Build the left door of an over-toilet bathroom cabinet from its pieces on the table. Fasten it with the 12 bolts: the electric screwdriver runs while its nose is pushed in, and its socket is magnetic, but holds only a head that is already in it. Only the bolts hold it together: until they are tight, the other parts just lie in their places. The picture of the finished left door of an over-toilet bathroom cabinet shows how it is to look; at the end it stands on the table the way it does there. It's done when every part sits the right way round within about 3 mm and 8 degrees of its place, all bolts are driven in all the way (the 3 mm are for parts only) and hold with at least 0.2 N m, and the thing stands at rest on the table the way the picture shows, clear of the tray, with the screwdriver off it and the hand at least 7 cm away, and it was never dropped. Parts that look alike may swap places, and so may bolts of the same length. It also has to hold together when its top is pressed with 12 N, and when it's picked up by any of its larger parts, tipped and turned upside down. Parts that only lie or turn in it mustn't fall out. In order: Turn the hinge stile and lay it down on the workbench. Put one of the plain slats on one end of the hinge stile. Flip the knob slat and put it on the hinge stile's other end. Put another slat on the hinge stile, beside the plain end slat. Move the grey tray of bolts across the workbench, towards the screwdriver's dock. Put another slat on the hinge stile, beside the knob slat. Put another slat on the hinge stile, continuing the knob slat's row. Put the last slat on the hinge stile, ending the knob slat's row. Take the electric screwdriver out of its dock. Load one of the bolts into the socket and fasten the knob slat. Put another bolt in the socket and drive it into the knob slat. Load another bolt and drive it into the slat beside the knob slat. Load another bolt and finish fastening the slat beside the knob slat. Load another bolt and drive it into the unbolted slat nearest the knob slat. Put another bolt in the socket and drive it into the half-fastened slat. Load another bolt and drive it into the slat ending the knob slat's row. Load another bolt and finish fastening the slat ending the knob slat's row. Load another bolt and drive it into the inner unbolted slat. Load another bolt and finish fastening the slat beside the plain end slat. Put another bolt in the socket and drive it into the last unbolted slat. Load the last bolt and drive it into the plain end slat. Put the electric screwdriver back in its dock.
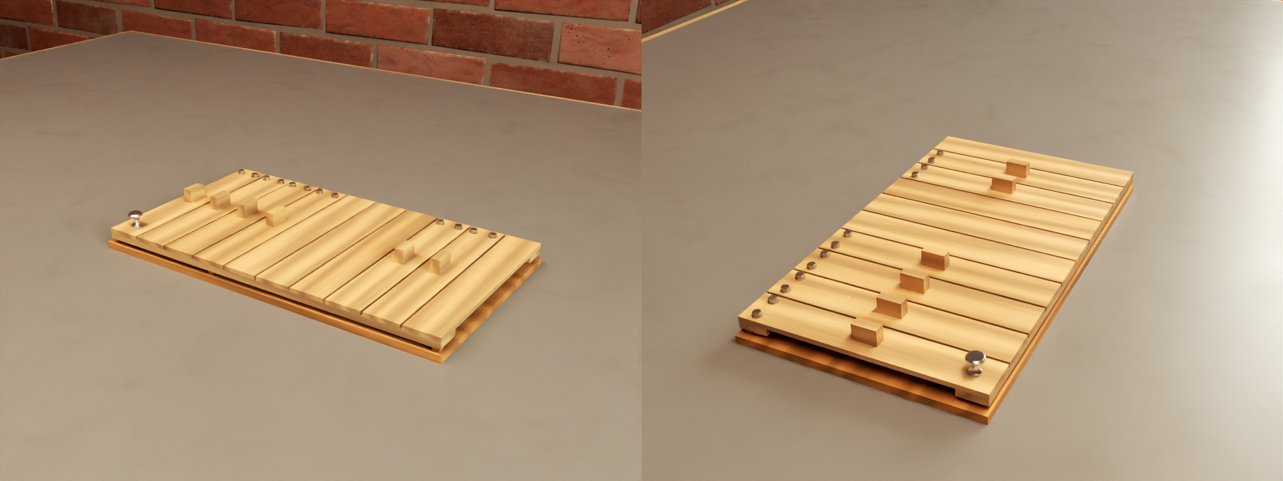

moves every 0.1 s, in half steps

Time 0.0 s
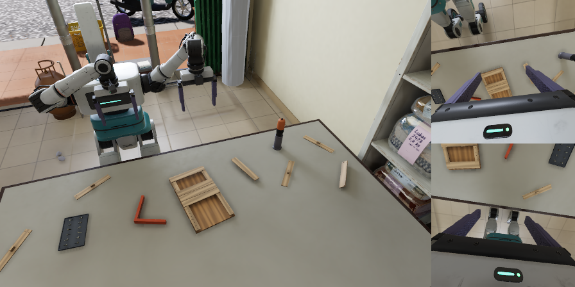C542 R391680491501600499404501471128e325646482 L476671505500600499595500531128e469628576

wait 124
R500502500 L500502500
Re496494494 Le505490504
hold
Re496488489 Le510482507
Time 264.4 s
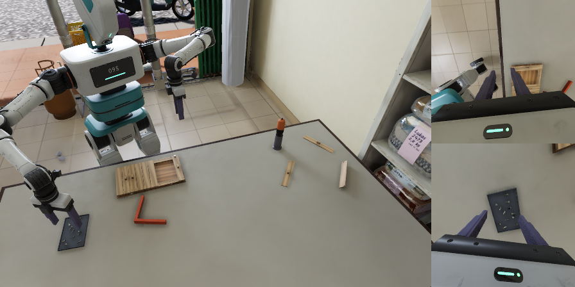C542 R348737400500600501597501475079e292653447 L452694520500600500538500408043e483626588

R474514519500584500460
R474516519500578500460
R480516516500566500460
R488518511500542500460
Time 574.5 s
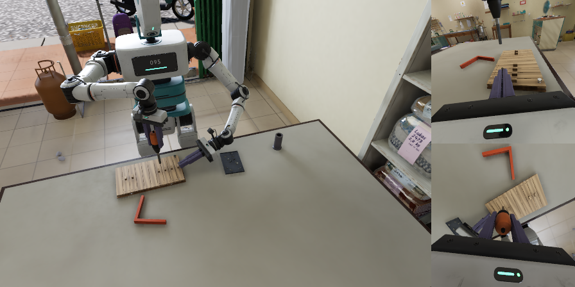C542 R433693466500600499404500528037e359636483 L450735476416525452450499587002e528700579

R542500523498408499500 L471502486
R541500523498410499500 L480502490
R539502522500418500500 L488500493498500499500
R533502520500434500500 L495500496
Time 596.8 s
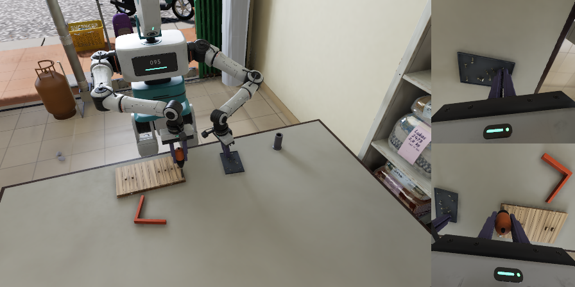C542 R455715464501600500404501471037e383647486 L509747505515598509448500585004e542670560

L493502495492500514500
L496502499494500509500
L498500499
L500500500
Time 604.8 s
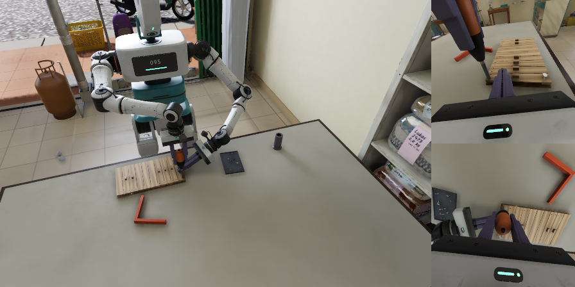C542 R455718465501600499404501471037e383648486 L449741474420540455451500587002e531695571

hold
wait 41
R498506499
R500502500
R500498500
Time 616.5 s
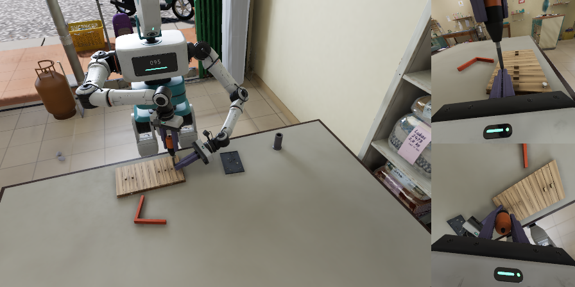C542 R446704473500600499409500541037e371642483 L446735473415525453451499587002e526700574

R498500499500534500500
R500500500500530500500
R500500500499518502500
hold
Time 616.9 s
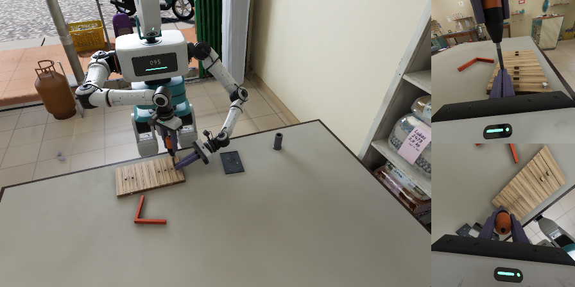C542 R445704472500600499419500559037e371642483 L446735473415525453451499587002e526701574

hold
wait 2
R500500500500498500500
R500498500500486500500
R500496500500466500500
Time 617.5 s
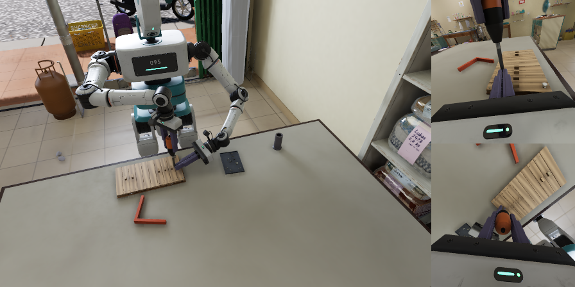C542 R445704472500600500417500556037e371642483 L446735473416525453451499587002e526701574

R502494501500450500500
R502496501500442500500
R501496503500440500500
R499496502500440500500
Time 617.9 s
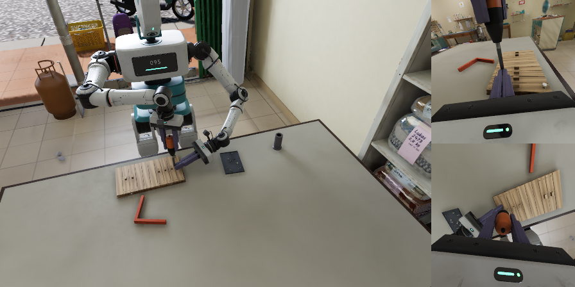C542 R446704472500600499401500517037e372642483 L446735473415525453451499587001e526701574

R500496500500458500500
R500496500500482500500
hold
hold
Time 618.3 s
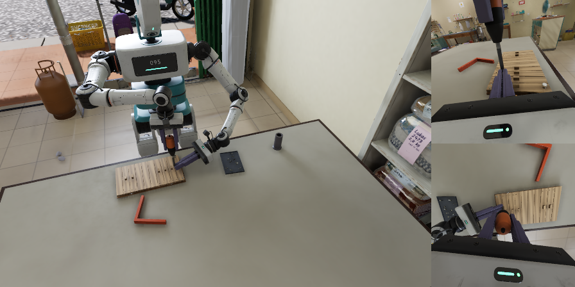C542 R446704472501600499400501498037e372642483 L446735473415525453451499587002e526701574

hold
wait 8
L500502500501500498514
L500502500501500498508
hold
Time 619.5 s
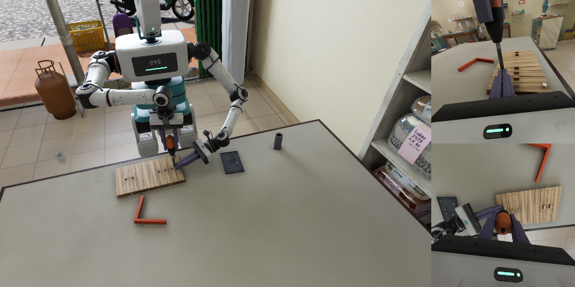C542 R446704472501600499400501498037e372642483 L446735473415525453451499587002e526700574

hold
hold
hold
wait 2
L502500501
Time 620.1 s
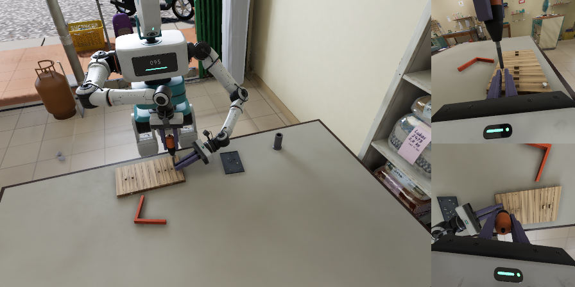C542 R446704472501600499400501498037e372642483 L446735473416526453451499587009e527700574

L505498504
L514498508
R501500498500498500500 L528498511500500494500
R505502493500492500500 L544500513504502484500
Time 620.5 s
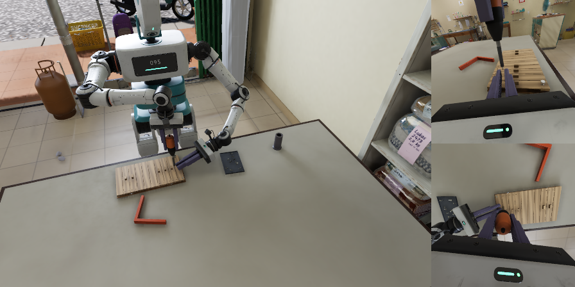C542 R446704472501600499400501497037e372642483 L449735475416527453451500587009e529699576

R512508481500482500500 L566500513508504469500
R518514471500476500500 L583502514511506455500
R520522467500472500500 L594504514514508443500
R517526468498472499500 L600504514518510438500
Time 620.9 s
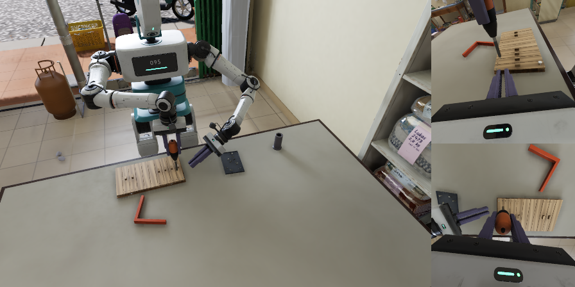C542 R449707467501600500402501480037e376644484 L466735478428556459456508589009e541682574

R511522478498482499500 L603504511519512436500
R507514488498490499500 L604506509521514435500
R503508497 L603506507523514436500
R500504500500500500500 L601504506525516437500
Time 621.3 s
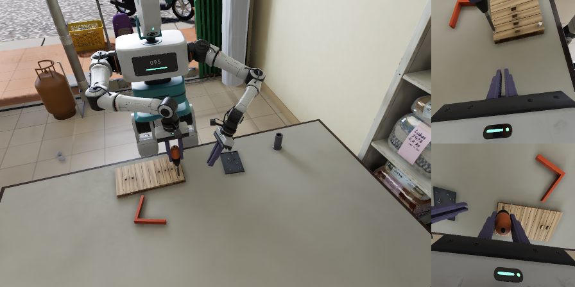C542 R451712464501600499404501471037e379646484 L489736480460589476470512595009e545669565

L598506509526516439500
R500498500 L590506508526516446500e478470437
L577510507524514456500
L562514506517510468500
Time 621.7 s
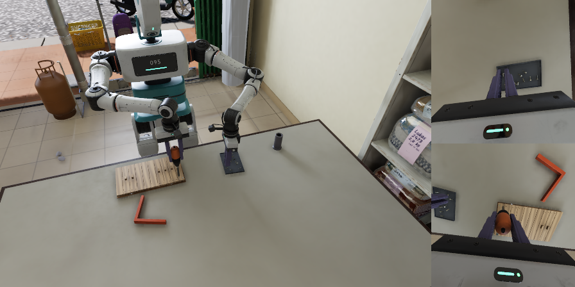C542 R451712464501600499404501471037e379646484 L509738481497600496484504599009e541663553

L541520506509506482500
L523518503506504491500
L508514501
hold
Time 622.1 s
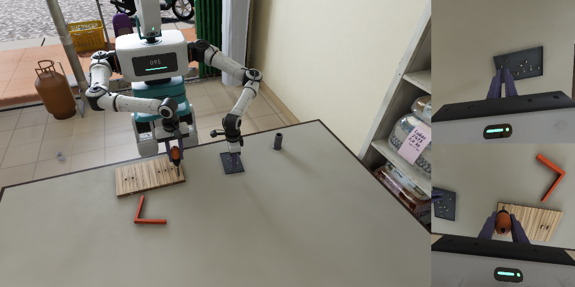C542 R451712464501600499404501471037e379646484 L516741481506600501487500599009e539663550

L498502499
hold
hold
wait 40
R500500500 L500504500
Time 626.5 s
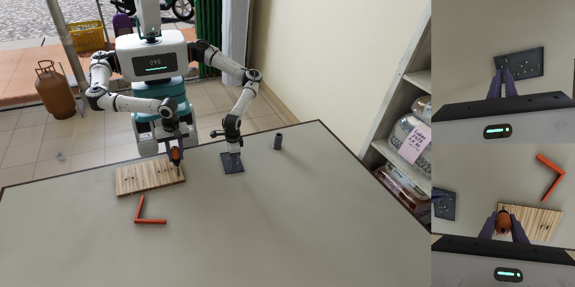C542 R451712464501600499404501471037e379646484 L516741481506600501487500599009e539664550

R500502500 L500508500499500497500
R500506500 L499514502500498496500
R501506498 L497520501500498496500
R501506498 L497522501500500496500
